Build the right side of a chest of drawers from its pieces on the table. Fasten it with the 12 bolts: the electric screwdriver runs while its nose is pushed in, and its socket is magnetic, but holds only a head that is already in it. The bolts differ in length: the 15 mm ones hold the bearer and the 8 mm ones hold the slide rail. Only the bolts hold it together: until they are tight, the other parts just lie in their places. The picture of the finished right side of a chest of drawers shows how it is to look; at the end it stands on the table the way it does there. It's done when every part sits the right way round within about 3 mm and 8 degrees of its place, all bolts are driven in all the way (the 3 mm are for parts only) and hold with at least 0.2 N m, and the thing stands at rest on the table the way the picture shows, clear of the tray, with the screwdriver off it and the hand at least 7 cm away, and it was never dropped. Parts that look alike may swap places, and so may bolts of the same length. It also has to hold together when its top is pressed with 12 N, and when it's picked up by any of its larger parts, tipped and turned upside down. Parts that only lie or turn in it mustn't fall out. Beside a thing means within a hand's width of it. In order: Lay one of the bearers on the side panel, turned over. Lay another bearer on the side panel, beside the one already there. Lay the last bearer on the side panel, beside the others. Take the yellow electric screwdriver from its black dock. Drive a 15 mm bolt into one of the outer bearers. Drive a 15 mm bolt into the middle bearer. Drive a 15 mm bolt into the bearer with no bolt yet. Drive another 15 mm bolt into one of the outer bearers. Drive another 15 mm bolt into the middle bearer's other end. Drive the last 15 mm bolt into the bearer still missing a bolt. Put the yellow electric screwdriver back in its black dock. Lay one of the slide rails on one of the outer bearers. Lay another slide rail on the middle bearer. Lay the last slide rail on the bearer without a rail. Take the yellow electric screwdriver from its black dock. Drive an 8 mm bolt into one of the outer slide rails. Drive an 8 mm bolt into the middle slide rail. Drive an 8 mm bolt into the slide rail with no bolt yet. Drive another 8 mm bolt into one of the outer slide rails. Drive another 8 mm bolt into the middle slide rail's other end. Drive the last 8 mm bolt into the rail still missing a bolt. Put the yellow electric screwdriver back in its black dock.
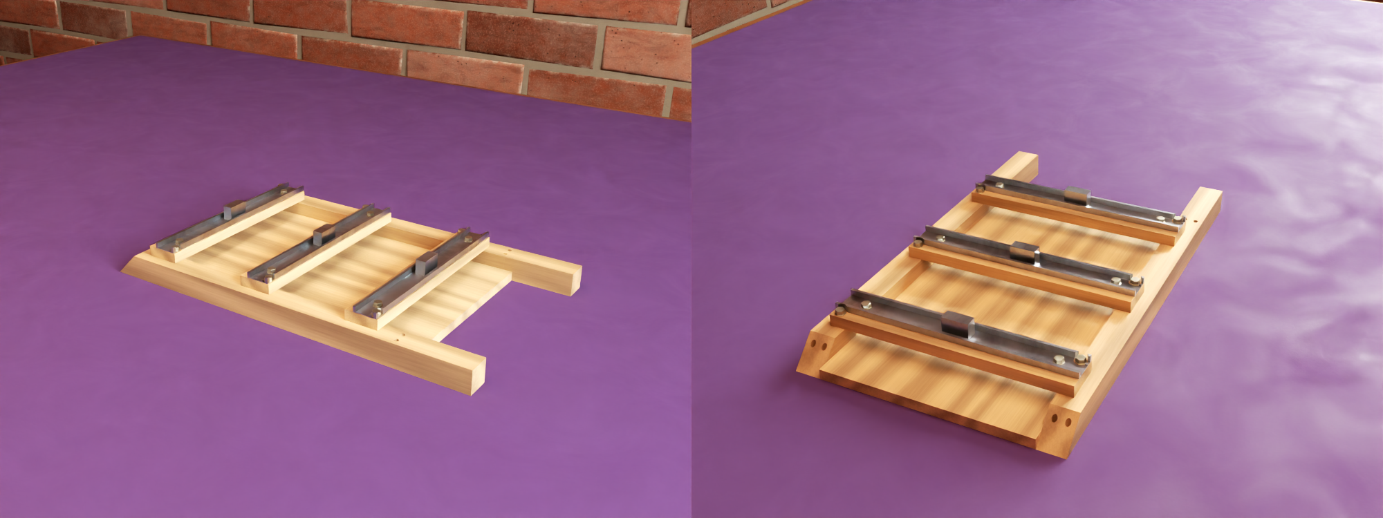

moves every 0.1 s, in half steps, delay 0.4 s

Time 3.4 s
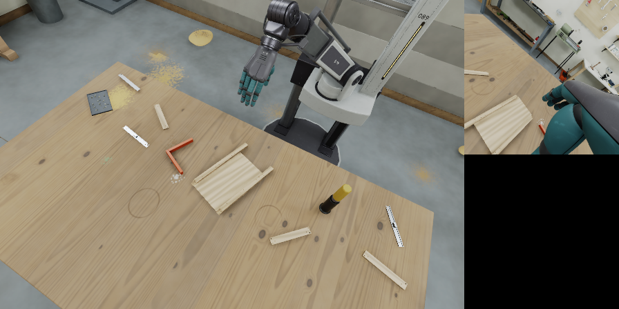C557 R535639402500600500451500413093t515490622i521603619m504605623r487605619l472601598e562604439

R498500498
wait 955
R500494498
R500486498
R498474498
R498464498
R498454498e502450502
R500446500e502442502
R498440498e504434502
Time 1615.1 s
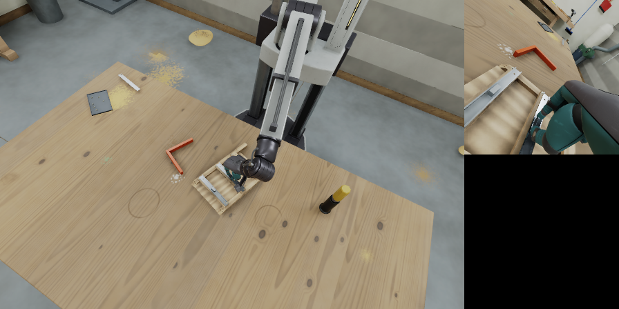C557 R519724371500600503433498574000t515535622i516563622m507532570r492528564l483531557e546669374

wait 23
Rt502512496
hold
hold
hold
hold
hold
hold
hold
hold
hold
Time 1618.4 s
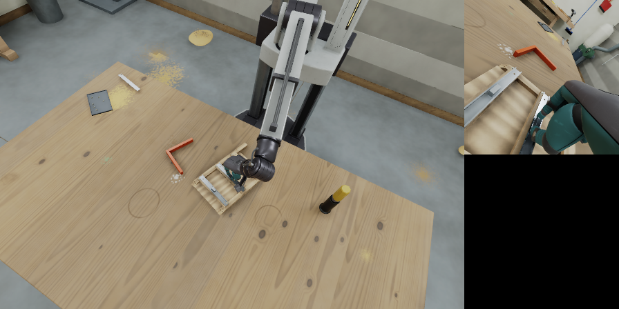C557 R519724371500600503432498574000t515535622i516563622m507532570r492528564l483531557e546669374

hold
hold
hold
hold
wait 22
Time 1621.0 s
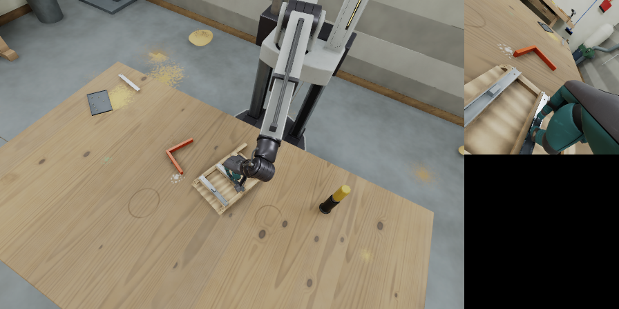C557 R519724371500600503432498574000t515535622i516562622m507532570r492528564l483531557e546669374

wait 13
R496500500
R496498502
R496498504
hold
hold
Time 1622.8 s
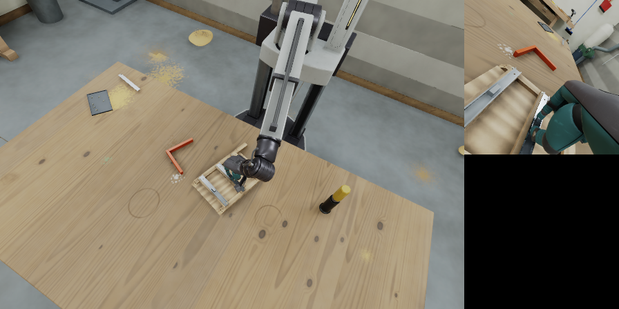C557 R519724371500600503432498574000t515535622i516562622m507532570r492528564l483531557e546669374

hold
R498502500
R498504500
R498504498
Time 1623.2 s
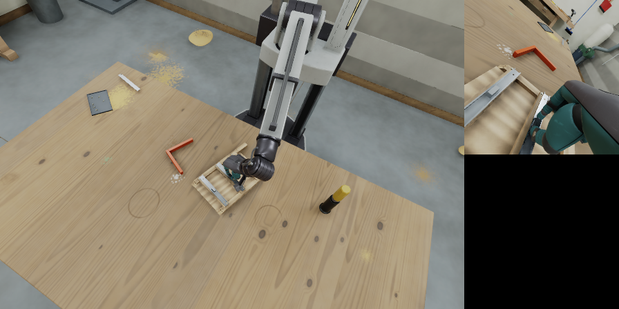C557 R518724371500600503432498574000t515535622i516562622m507532570r492528564l483531557e546669375

R498504498
hold
R498500500
hold
hold
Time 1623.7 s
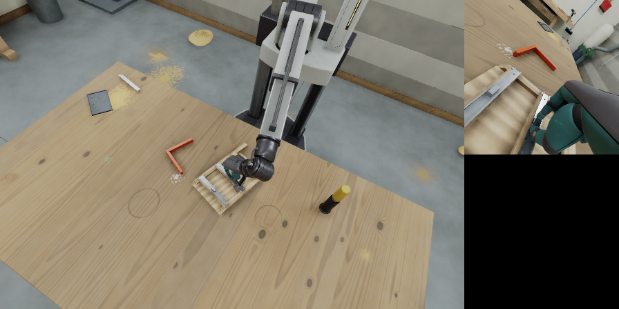C557 R518725371500600503432498574000t515535622i516562622m507532570r492528564l483531557e546669375

hold
hold
hold
hold
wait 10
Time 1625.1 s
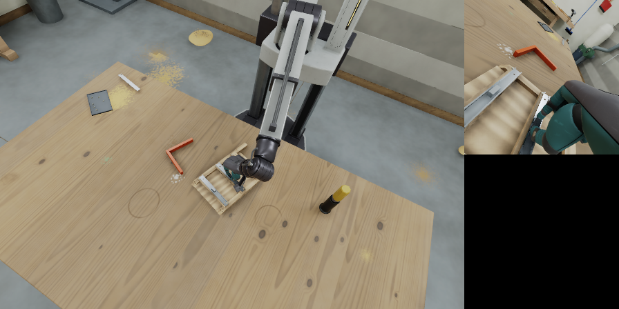C557 R518725371500600503432498574000t515535622i516562622m507532570r492528564l483531557e546669375

hold
hold
hold
hold
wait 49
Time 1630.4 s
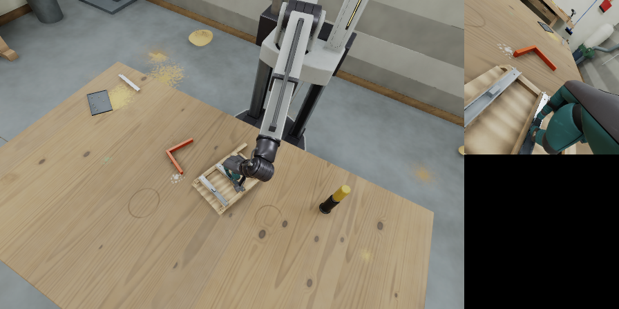C557 R518725371500600503432498574000t515535622i516562622m507532570r492528564l483531557e546669375

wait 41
R500500500
hold
hold
hold
hold
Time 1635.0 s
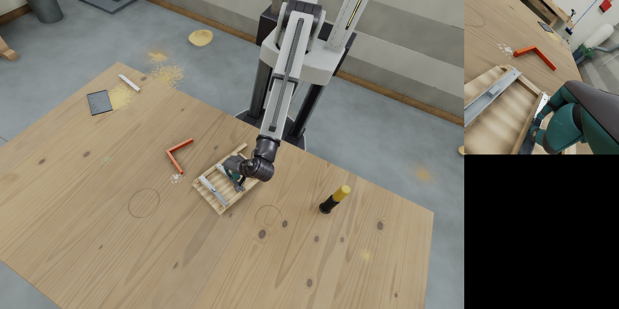C557 R518725371500600503432498574000t515535622i516562622m507532570r492528564l483531557e546669375

hold
hold
hold
R498502502
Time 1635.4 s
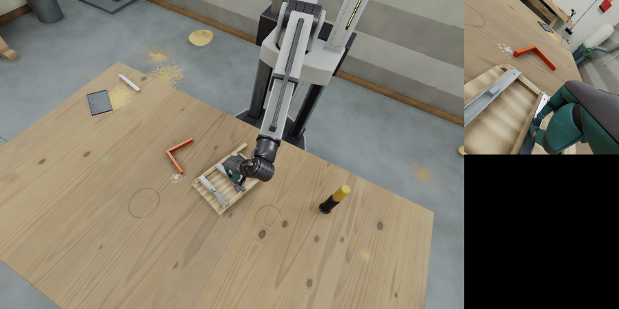C557 R518725371500600503432498574000t515535622i516562622m507532570r492528564l483531557e546669375

hold
R498500500t501513495
Rt500509497
hold
Rt501509497
hold
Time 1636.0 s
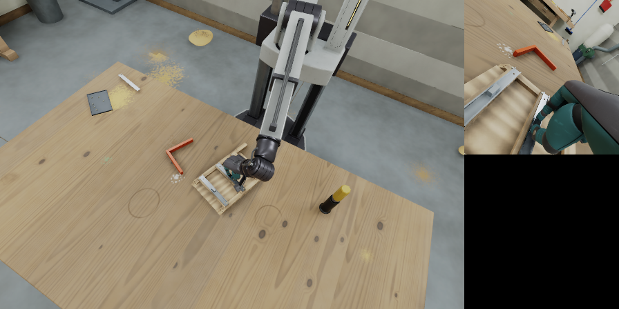C557 R518725371500600503432498574000t516537621i516560622m507532570r492528564l483531557e546669375

Rt501510496
hold
hold
Ri501490498
hold
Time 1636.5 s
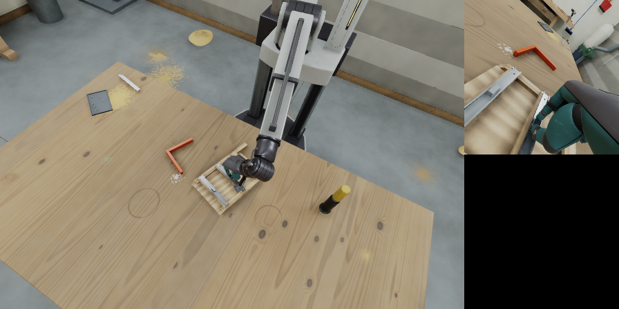C557 R518725371500600503433498574000t515537621i516560622m507532570r492528564l483531557e546669375

hold
hold
hold
hold
hold
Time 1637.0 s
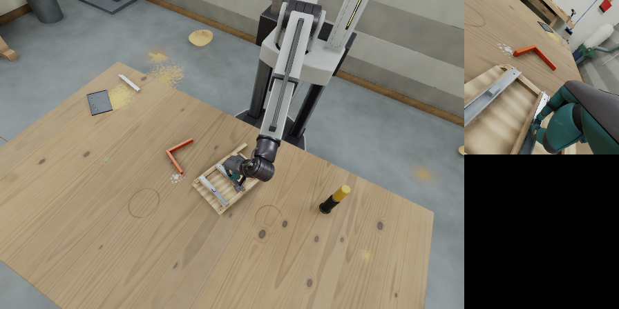C557 R518725371500600503433498574000t515537621i516559622m507532570r492528564l483531557e546669375

hold
hold
hold
hold
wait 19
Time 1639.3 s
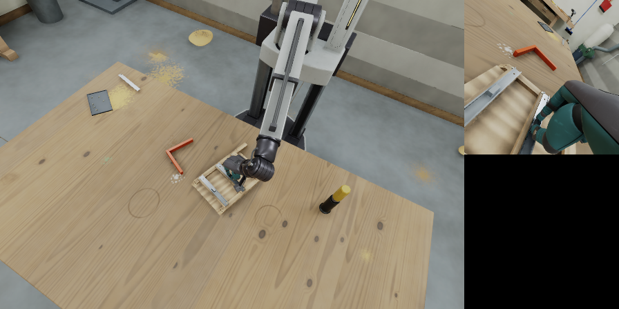C557 R518725371500600503433498574000t515537621i516559622m507532570r492528564l483531557e546669375

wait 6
Rt502510497
hold
Rt502511496
Rt501513496i502489497
Ri502489497
hold
hold
hold
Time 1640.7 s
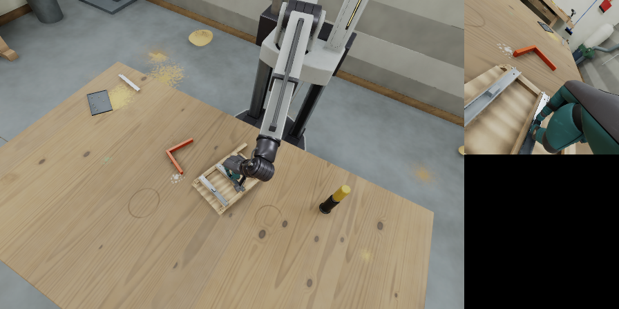C557 R518725371500600503432498574000t516537621i516559622m507532570r492528563l483531557e546669375

Rt501513495
hold
hold
hold
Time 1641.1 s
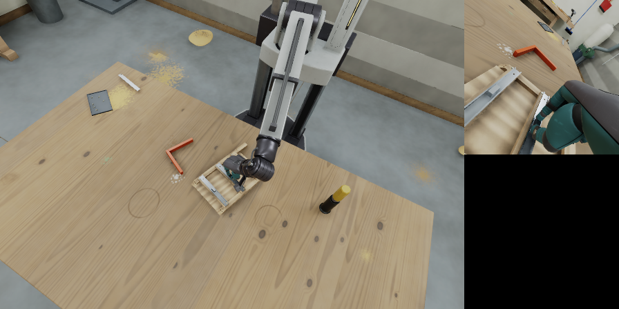C557 R518725371500600503433498574000t515537622i517558622m507532570r492528563l483531557e546669375

Rt501514495i501488496
hold
hold
hold
hold
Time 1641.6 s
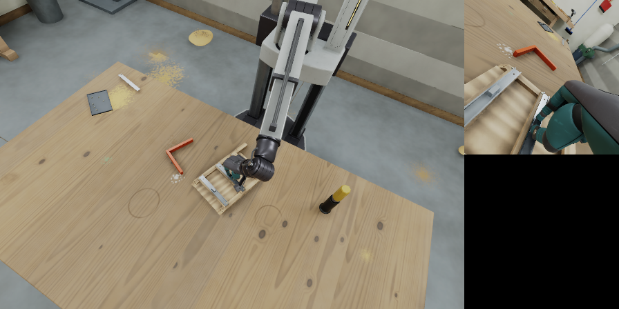C557 R518725371500600503433498574000t515537622i517558622m507532570r492528563l483531557e546669375

hold
hold
hold
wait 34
Rt502513495
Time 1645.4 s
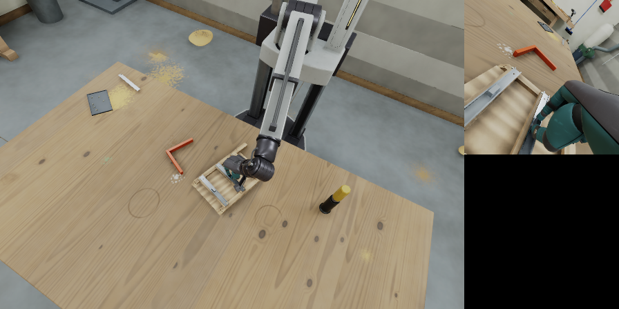C557 R518725371500600503433498574000t515538622i516559622m507533570r492528563l483531557e546669375

hold
hold
R498500500
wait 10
R498498502
R498498502500502500500
hold
R498500500500500500500i502488497
hold
hold
hold
hold
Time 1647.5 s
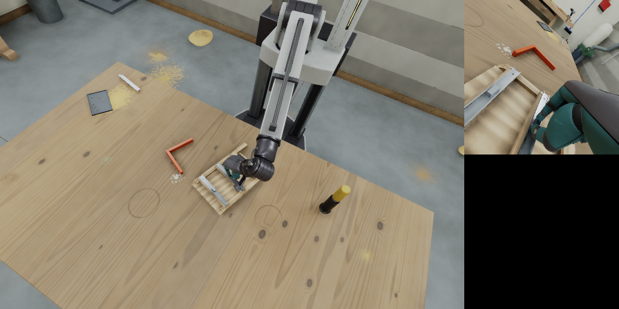C557 R518724371500600503433498574000t515538622i516559622m507533570r492528563l483531557e546669375

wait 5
Rt501508497i501493498
Rt500501500i500499500
Rt500499500i500501500
hold
Rt500500499i500501500
R498500500t500499499i500501500m500500502r500500502l500500502
Rt500496500i499504501m500500503
Rt500492500i499507501m500501508r500501506l500500506
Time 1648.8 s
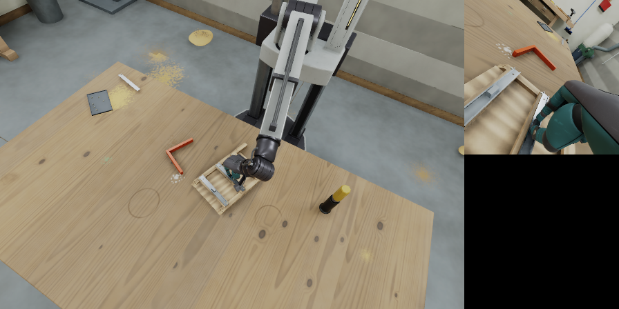C557 R518724371500600503433498574000t515536623i516560622m507533570r492528563l483531557e546669375

Rt500490500i499509501m500502511r500501509l499500509
Rt500489500i499510501m500502510r500502509l499501509
Rt500491500i500509500m499503508r499502508l499501507
hold
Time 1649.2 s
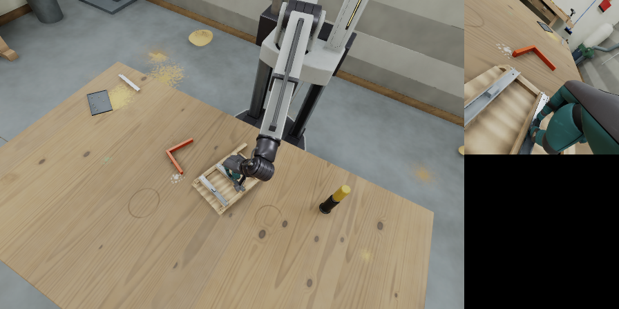C557 R518724371500600503433498574002t515532622i516564623m507533574r492529566l483531560e546669375

Rm500501503l500501502
hold
Rm500500501r500500501
Rl500500501
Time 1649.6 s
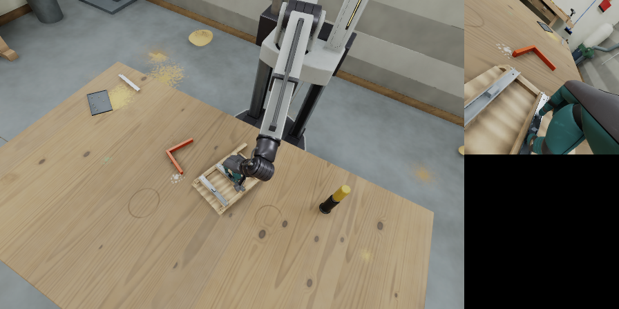C557 R518724371500600503433498574020t515521622i515575623m506536585r491531576l482532569e546669375

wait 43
R498492500
R498470500
R500458500
R500472500
hold
hold
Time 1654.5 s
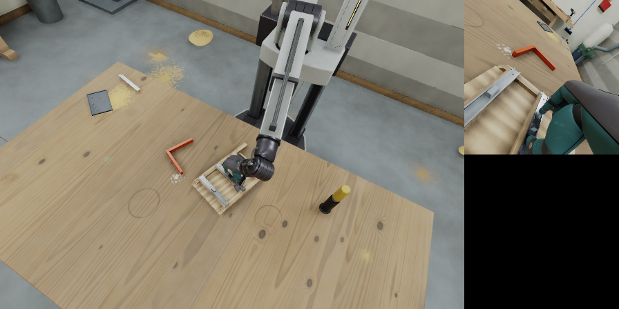C557 R518723371500600503433498574022t515519622i515576623m506536587r491531578l482532571e546667375

hold
hold
hold
hold
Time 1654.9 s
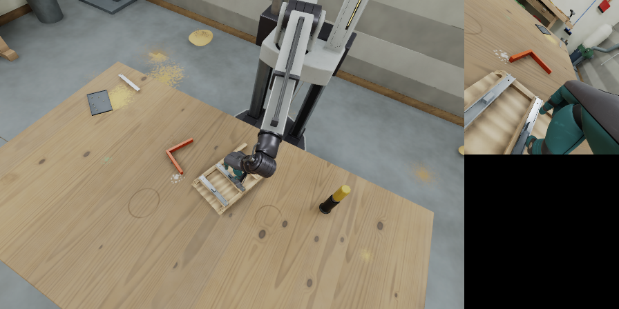C557 R518718371500600503433498574022t515519622i515576623m506536587r491531578l482532571e546664375

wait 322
Rt500499501i500502500m500501502
Rt500491501i501510499m499508512r500502507l500500502
Rt500481502i503520498m498525530r498517531l499505515
Rt500475500i505524496m498555534r497541543l492530533
Rt500479499i505518496m499555524r497565533l490555529
Rm500538508r499557513l491561512
Rm500522499r500530500l495541497
Rt500498499r500514497l500519494
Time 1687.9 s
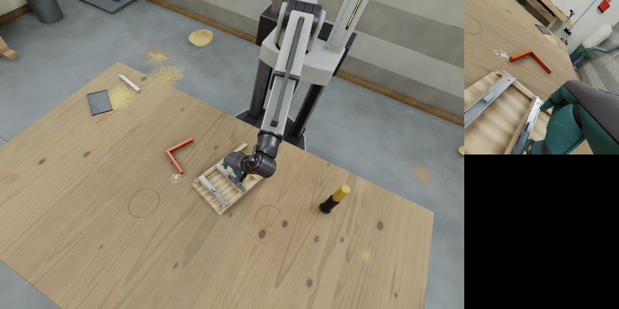C557 R518718371500600503433498574048t515507624i517590622m505550608r490538598l482535580e546664375

Rr500507498l501507496
hold
hold
hold
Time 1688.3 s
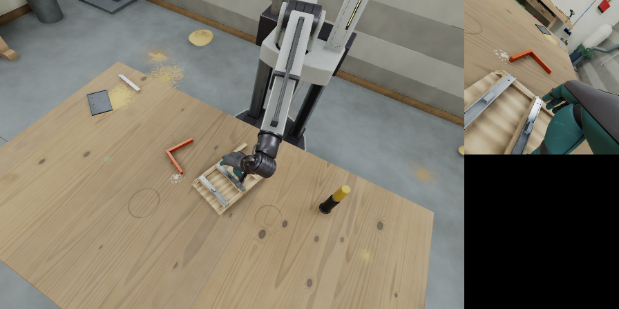C557 R518718371500600503433498574093t515491623i521603619m504601624r488599621l471597601e546664375

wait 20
R487498513500496498500t500504500i500497501m500496500r500497500l500498501
R468494534500490498500t500508500i500494502m500493500r500493500l500495503
R449490553500482500500t500510500i500491503m500490500r500490500l500493504
R434488564500478500500t500511500i500490503m500489500r500489500l500494503
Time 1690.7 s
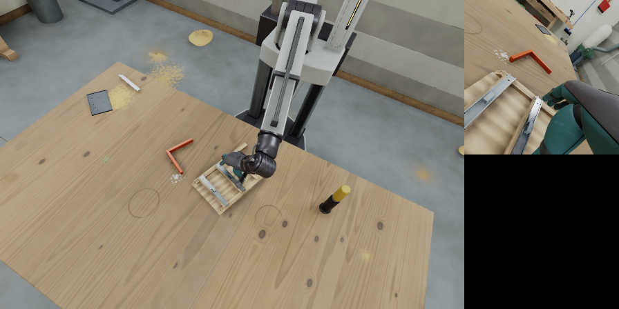C557 R518718371500600503433498574093t515490622i521603619m504605623r488605619l472602598e546664375

R428488570500474500500t500511500i500489502m500489500r500490500l500493503
R430488576500472500500t500507500i500497501m500499500r500495500
R429488582500472500500t501512500i500495501m500497500r500495500l500495502
R427490583498472500500t502528496i499486501m500492500r500496500l500495502
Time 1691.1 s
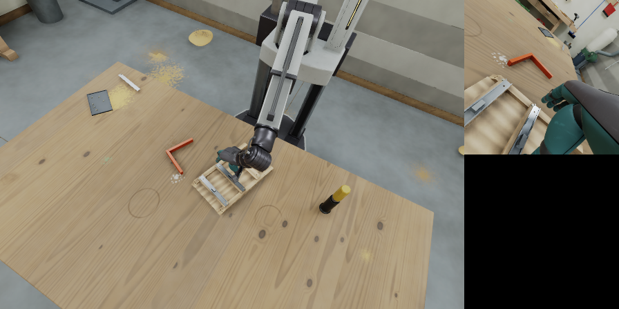C557 R511717379501600503426498567083t515499622i521596621m504597623r488597620l472596601e540662387

R423494585500472502500t503543488i499475500m500485499
R423494585500472502500t504540485i499474498m500485498
R421494583500472500500t502522491i500483497m500488498
R419492579500472500500t497467509i501516500m500505501r500498500l500499500
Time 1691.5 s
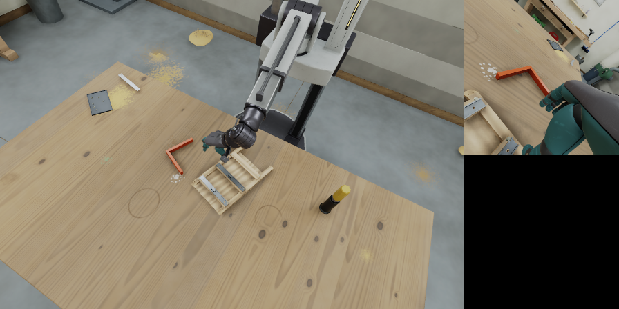C557 R496714395501600503414499552063t515511622i521588623m504591623r488589620l472589604e531659407

R416492577500472502500t496459512i501523501m500511502r500499500l501500500
R417496579498470502500t497463509l500501500
R419502581498470502500l500501500
R419504581500472500500
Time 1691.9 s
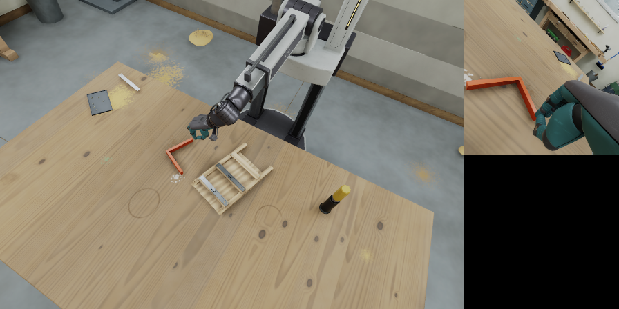C557 R480713413501600503406500533001t519552610i520562622m504574621r488586620l472586605e520658428

R421504579500472500500
R423506583500472502500
R423506585500472502500
R423506583500472500500
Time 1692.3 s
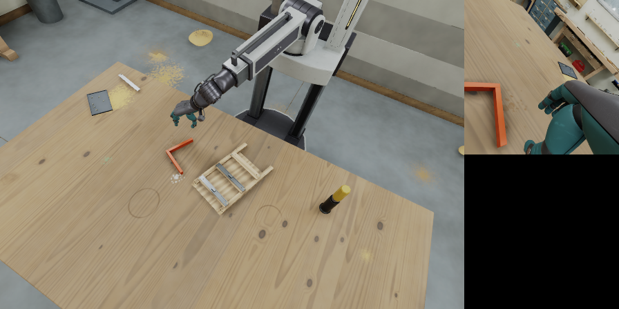C557 R463712430500600502401500512059t515511622i521584623m504585623r488585620l472587605e507657447

R423504579500472500500
R421504579500472502500
R421504581500472502500
R423504581500472500500
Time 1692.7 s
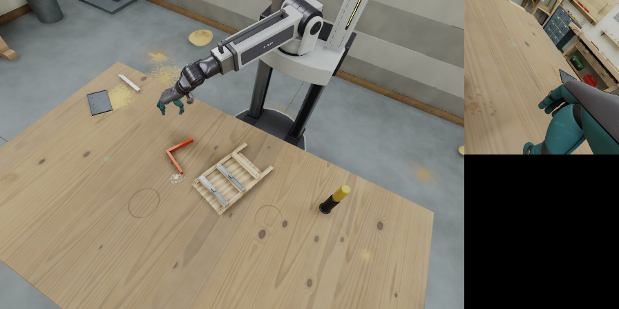C557 R447713447500600502400501491060t515510622i521585623m504585623r488585620l472587605e493658466

R425506583500472500500
R427510583500472500500
R425512585500472500500
R425514581500472502500
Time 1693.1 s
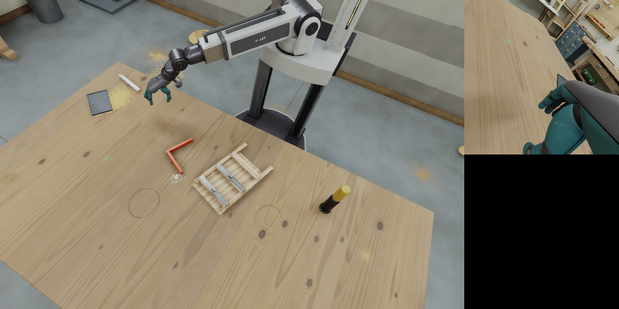C557 R430714464500600501404500470060t515510622i521585623m504585623r488585620l472587605e477659484

R425514581500472502500
R427514579500472500500
R432514574500474500500
R436514568500474500500
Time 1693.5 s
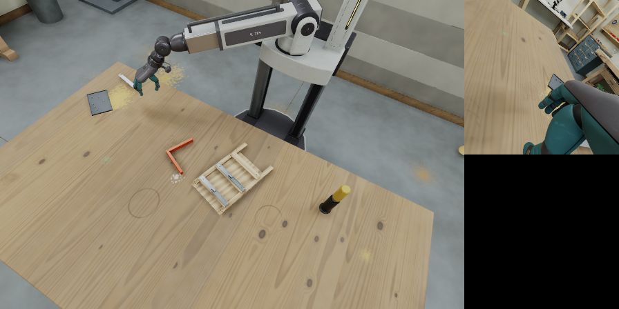C557 R415716482500600501413501451060t515510622i521585623m504585623r488585620l472587605e459661503

R441512560500478500500
R447512551500482500500
R464510534500488500500
R485504515502494500500
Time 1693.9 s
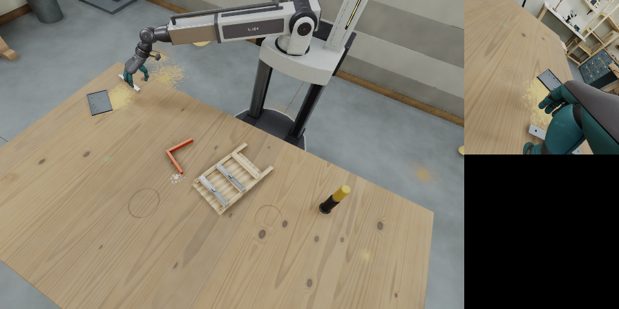C557 R400720498500600500424500435060t515510622i521585623m504585623r488585620l472587605e441665520

R498500500
hold
hold
hold
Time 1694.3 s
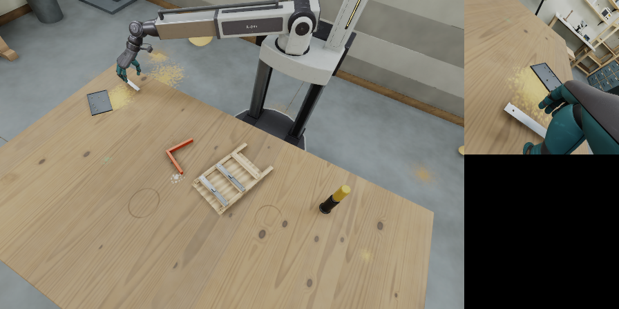C557 R390722508500600500433500426060t515510622i521585623m504585623r488585620l472587605e430667528

hold
hold
hold
hold
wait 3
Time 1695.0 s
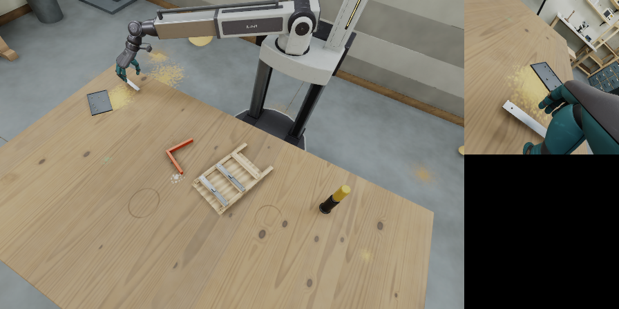C557 R390722508500600501433501426060t515510622i521585623m504585623r488585620l472587605e430667528

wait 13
R498504498
R496520502498498500500
R494534504
R494540504
R498536502
R500520500
hold
hold
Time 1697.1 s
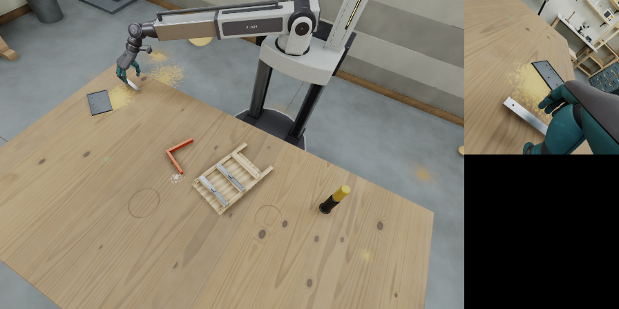C557 R389727508500600500433500425060t515510622i521585623m504585623r488585620l472587605e429672529

hold
hold
hold
hold
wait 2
